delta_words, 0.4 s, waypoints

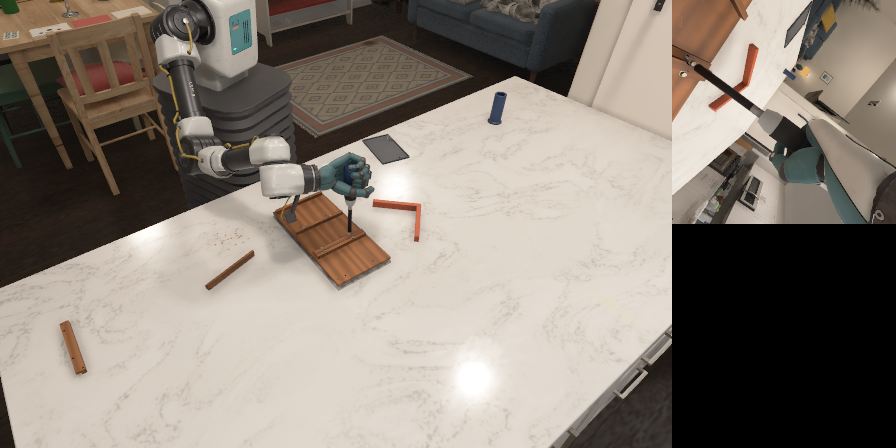R 85 638 830, 94 9 -33, 32 9 94, 0, tips 35 61 104, 20 35 71, 5 34 70, -9 31 66, -23 36 55. Base. Camera 832, -1 67 74, 100 1 0

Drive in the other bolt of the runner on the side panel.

R down 8 tipaway 0t499502499i501509487m500510488r499510487l503508496
